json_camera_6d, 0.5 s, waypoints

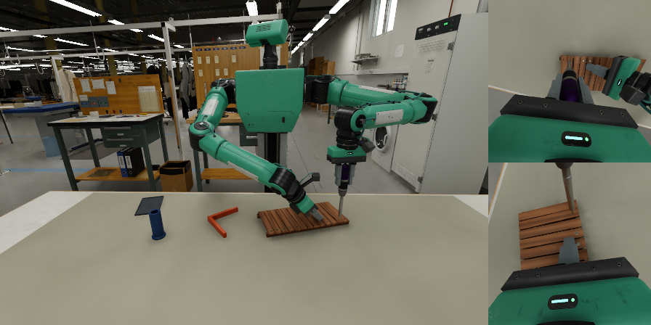R 268 194 852, 69 64 35, 17 33 -93, 0. L 337 63 803, 5 94 33, -100 7 -6, 29. Base. Camera 515, -4 -94 -33
{"right": {"position": [0.268, 0.194, 0.852], "rotation": [0.707, -0.697, -0.114, 0.171, 0.326, -0.930], "gripper": 0.000}, "left": {"position": [0.337, 0.063, 0.803], "rotation": [0.077, 0.325, -0.943, -0.996, 0.068, -0.057], "gripper": 0.029}, "base": [0.000, 0.000, 0.000]}

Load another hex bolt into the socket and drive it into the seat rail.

{"right": {"position": [0.269, 0.198, 0.855], "rotation": [0.710, -0.695, -0.114, 0.172, 0.328, -0.929], "gripper": 0.002}, "left": {"position": [0.337, 0.063, 0.803], "rotation": [0.077, 0.326, -0.942, -0.996, 0.068, -0.058], "gripper": 0.000}, "base": [0.000, 0.000, 0.000]}
